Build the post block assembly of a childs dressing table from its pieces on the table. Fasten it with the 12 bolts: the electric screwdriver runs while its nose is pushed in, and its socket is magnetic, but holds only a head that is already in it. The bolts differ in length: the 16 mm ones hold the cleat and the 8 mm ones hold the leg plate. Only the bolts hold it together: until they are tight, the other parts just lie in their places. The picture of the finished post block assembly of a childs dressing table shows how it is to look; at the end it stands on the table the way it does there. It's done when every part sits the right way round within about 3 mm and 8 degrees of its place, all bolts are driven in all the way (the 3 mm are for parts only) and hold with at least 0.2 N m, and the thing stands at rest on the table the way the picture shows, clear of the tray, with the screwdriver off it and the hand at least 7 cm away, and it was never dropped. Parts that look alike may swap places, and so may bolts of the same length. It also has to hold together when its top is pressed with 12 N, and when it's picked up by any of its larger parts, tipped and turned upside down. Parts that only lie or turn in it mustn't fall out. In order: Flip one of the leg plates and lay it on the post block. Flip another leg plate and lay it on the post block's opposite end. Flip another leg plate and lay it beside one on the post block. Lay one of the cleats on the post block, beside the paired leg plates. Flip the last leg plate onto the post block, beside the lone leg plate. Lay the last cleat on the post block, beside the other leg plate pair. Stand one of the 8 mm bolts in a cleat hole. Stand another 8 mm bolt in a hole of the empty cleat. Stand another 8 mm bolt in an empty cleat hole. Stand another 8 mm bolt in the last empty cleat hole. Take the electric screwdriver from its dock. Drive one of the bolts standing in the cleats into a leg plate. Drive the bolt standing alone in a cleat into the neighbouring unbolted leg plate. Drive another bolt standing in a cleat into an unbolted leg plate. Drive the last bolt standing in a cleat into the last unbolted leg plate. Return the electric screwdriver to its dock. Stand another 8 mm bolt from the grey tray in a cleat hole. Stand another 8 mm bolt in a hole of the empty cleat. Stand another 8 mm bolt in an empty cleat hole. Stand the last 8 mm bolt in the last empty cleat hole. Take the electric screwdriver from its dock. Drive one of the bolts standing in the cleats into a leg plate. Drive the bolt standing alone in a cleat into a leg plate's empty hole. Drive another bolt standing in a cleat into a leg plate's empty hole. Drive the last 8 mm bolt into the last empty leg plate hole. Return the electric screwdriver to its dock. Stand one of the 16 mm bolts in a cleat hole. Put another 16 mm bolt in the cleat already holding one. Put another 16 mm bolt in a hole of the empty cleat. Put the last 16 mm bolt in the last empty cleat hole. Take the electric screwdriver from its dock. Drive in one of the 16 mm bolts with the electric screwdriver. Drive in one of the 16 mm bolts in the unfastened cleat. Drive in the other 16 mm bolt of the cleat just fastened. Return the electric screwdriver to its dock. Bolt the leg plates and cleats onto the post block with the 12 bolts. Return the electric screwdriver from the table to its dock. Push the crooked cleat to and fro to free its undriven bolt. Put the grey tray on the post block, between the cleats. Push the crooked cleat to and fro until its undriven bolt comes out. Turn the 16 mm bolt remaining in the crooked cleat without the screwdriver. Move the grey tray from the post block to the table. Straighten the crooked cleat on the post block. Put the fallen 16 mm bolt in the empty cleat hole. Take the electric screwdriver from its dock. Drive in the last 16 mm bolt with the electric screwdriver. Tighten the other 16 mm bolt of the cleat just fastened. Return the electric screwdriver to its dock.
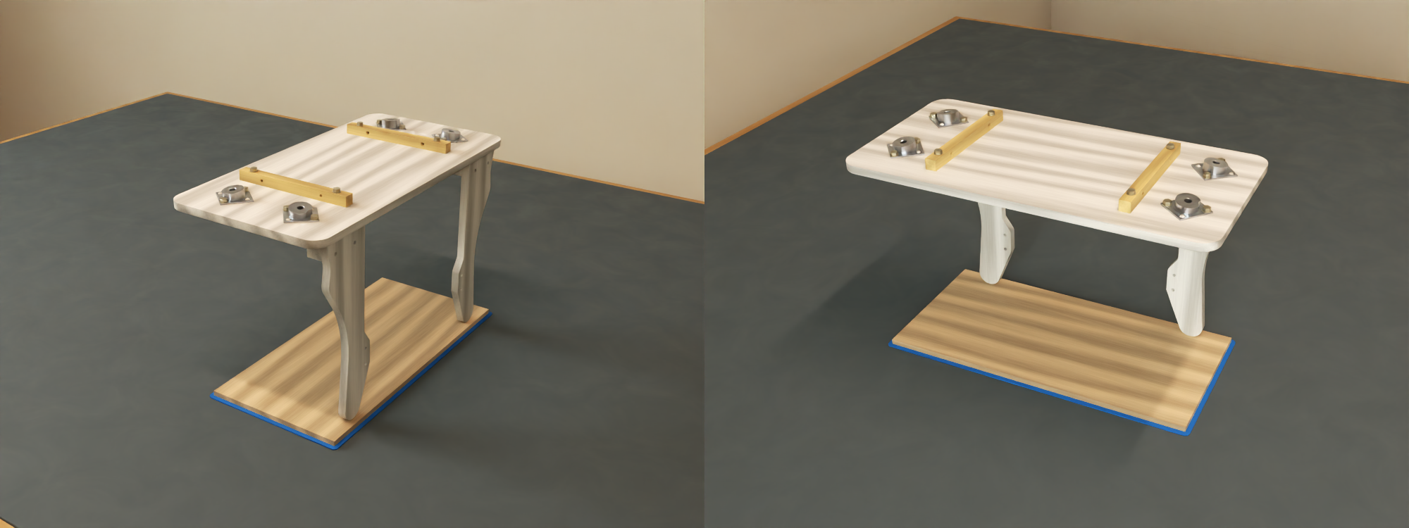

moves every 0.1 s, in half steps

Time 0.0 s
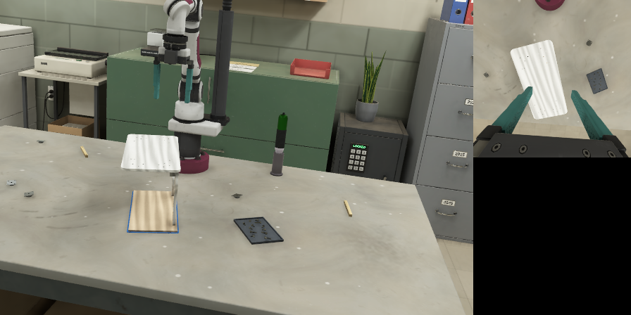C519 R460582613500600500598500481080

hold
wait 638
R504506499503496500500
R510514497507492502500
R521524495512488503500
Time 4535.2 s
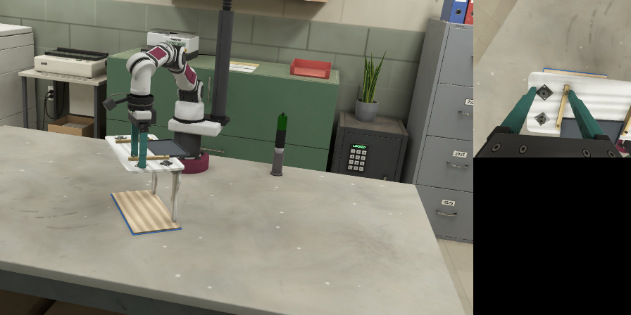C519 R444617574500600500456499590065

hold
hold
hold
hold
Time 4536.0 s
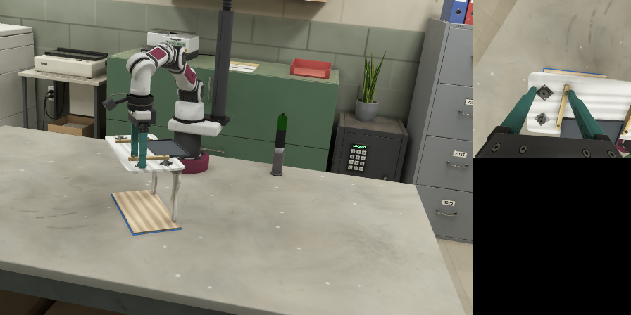C519 R444618574500600501456499590065

hold
hold
hold
R500500497500498500514
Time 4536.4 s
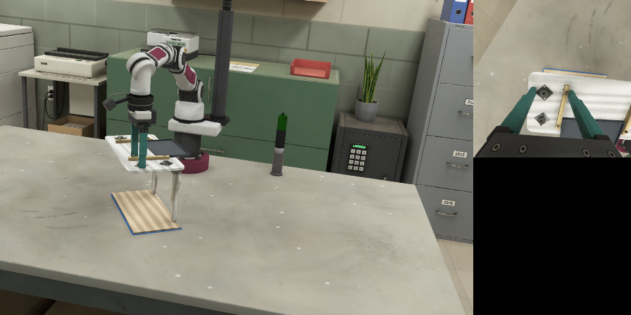C519 R444618574500600501456499590065

R500500497500498500511
hold
hold
R500496500
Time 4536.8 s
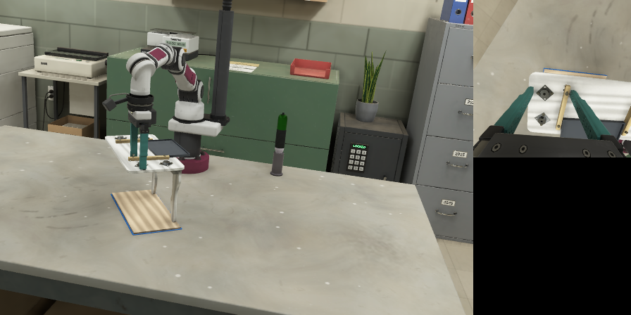C519 R444618574500600501456499590076

R500486500
R498478501
R498476501
R500482500500524500500
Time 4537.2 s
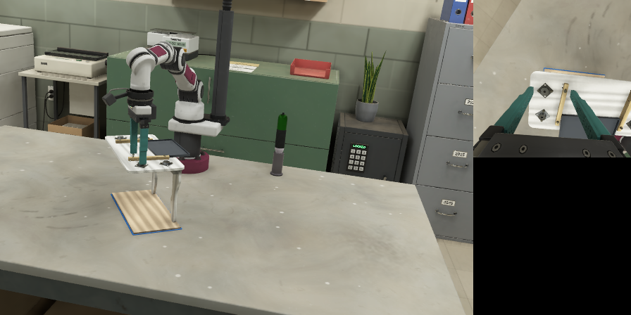C519 R444614574500600501456499590076

R502492499501568502500
R500498500501600502484
R500500500500610500500
R500500500500612500500
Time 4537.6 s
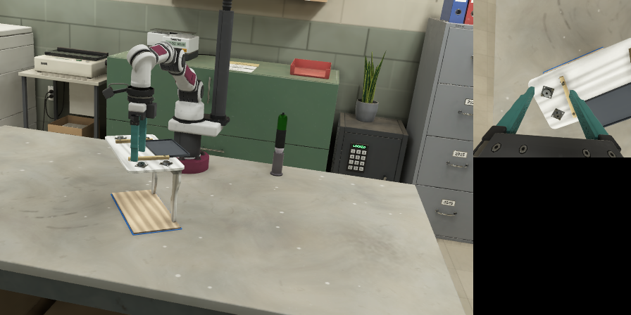C519 R444613574499600501516499599065

R500500500500612500500
R508500517500592500500
R517500547500558500500
R527500570500532500500
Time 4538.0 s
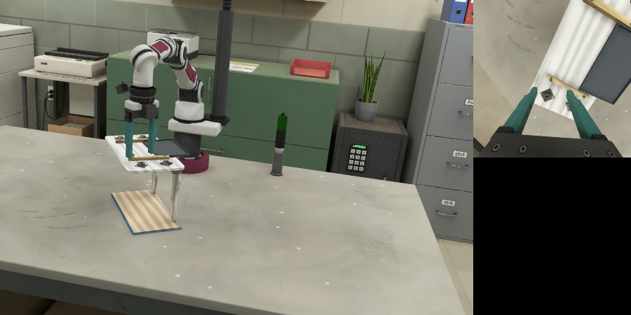C519 R445613577500600501570500572060

R534498582500522500500
R534498587502522499500
R533500588502522499500
R533500588503522500500
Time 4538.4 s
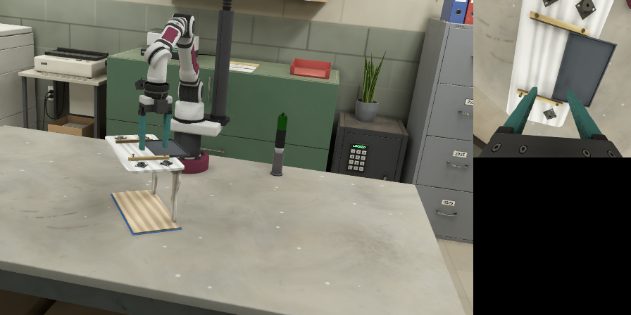C519 R452613596500600499582501557060

R534498587504524499500
R528498574504520499500
R517498542
R505502514
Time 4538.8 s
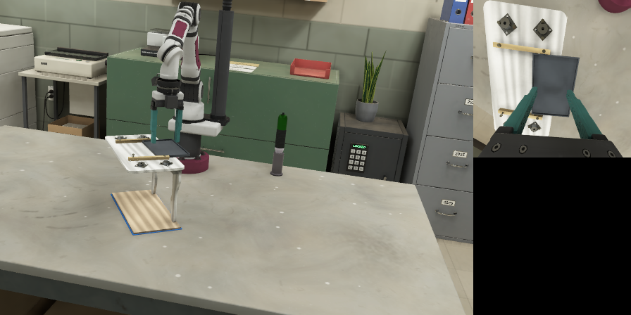C519 R457613610499600500589501545060

R502512499502500499500
R500518497
R499518498
R500514500
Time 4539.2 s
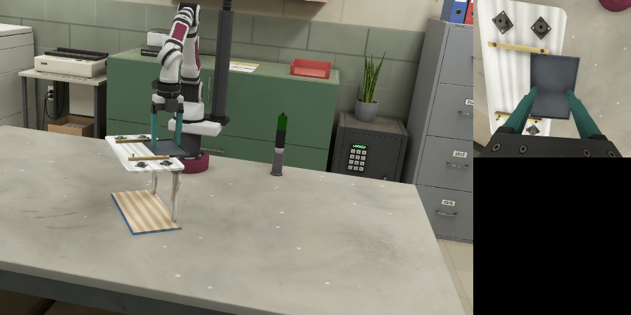C519 R457616610500600500589500545060

R502510499
R502508499
hold
hold
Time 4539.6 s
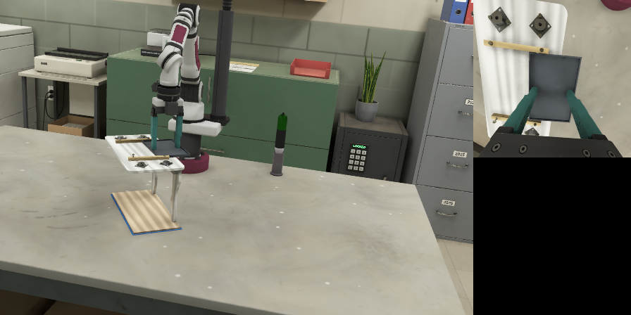C519 R458617610500600500589500545060

hold
hold
hold
hold
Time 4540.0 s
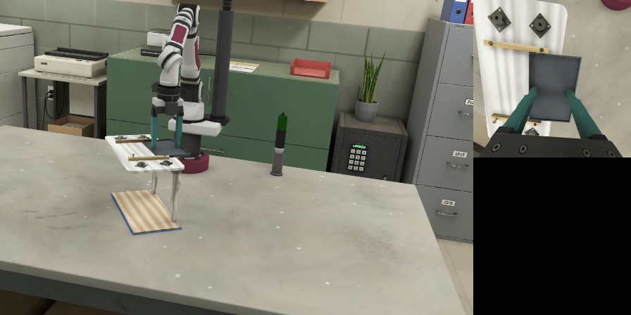C519 R458617610500600500589500545060

hold
hold
hold
R498500501
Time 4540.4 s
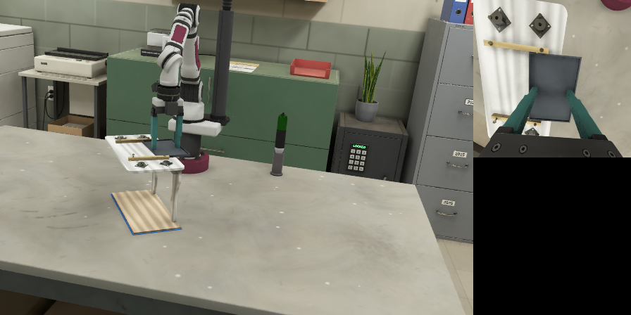C519 R458617610500600500589500545060

R498500501500500500520
hold
hold
hold
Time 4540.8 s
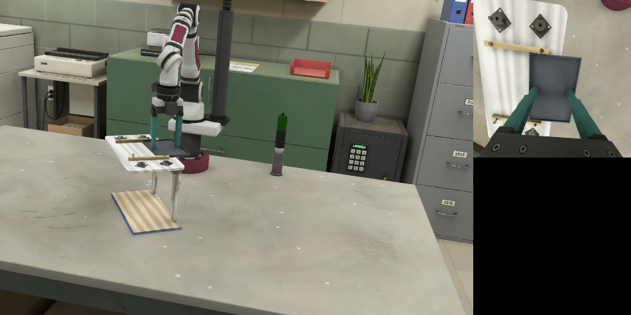C519 R457617610500600500589500545060

hold
hold
hold
hold
